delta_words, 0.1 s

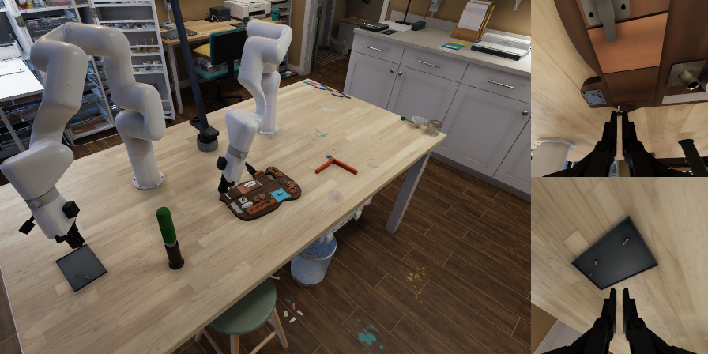R -552 731 587, 23 97 -11, -17 16 97, 8. L -141 771 886, -36 92 -17, 43 0 -90, 6. Camera 826, 2 63 78, 100 -2 0

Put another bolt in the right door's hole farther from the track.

R left 19 down 18 near 8 tipaway 4 cw 17 tipright 1 open 1 L close 6
